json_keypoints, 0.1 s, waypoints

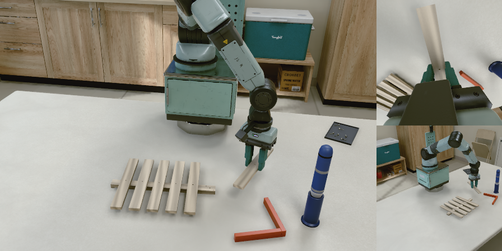R 353 206 72, 0 1 -100, 38 93 0, 30. Camera 1276 149 682, -87 -14 -47, -16 99 1
{"arm": {"points": [353.6, 205.1, 191.5, 343.8, 182.7, 71.4, 362.8, 228.9, 71.6]}}

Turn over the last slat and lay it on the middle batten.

{"arm": {"points": [381.4, 160.0, 191.5, 379.2, 149.9, 71.5, 383.4, 169.4, 71.5]}}
